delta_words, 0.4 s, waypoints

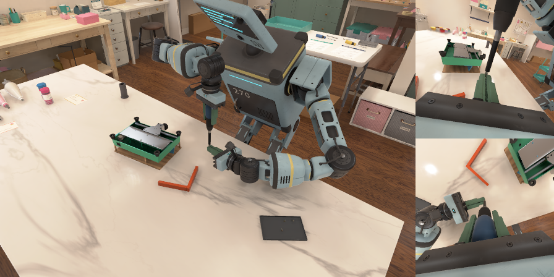R 12 571 878, -1 100 -1, -64 0 77, 34. L 17 711 869, -65 14 74, 75 0 66, 2. Base. Camera 827, 0 60 80, 100 -1 0

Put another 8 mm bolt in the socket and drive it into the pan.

R left 1 down 6 tipaway 0 close 34 L right 0 close 1 B500500500
